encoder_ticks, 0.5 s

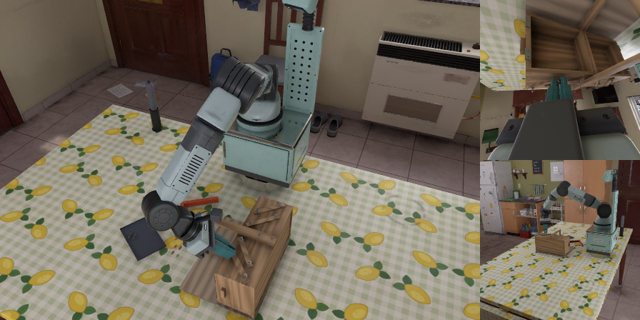R joints -16 58 -27 84 56 82 26, 488 92 936, -33 57 -75, -86 -50 0, 6. Camera 1009 379 1735, -69 -33 -64, -42 91 -2
1861,2705,1737,3006,2686,2977,2341,6

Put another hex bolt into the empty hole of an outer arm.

1862,2709,1738,3003,2686,2976,2340,0
